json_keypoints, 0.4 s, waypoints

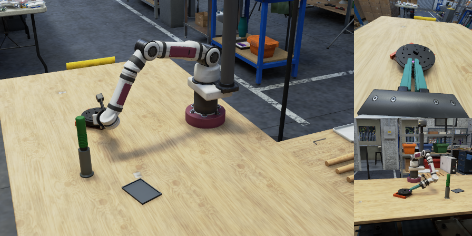R 437 -103 817, -3 -93 -38, -100 3 0, 6. Camera 764 1471 1605, -35 -82 -45, -92 40 -1
{"arm": {"points": [440.3, 8.2, 862.6, 450.1, -103.2, 817.2, 424.0, -102.5, 817.2]}}

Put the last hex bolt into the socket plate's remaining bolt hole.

{"arm": {"points": [441.1, 13.8, 848.9, 447.8, -101.6, 814.9, 427.6, -101.0, 814.9]}}
